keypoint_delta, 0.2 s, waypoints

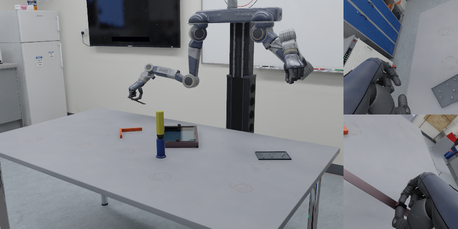R -254 483 2317, -5 100 -2, -88 -6 -47, 0, tips 18 35 106, 19 54 108, 7 44 67, -10 42 59, -21 41 53. L 529 271 1594, 1 100 0, 1 0 100, 8, tips 17 -30 107, 18 -64 107, 6 -44 74, -10 -40 66, -22 -39 59. Base. Camera 602, -1 24 97, 100 2 0

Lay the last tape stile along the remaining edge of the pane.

R561500420498500499498500501t500503499i500497499m500500500r500499501l500500500 L501499501499501503499500494t500500500i500500501m500500500r500500500l500500500 B500500500
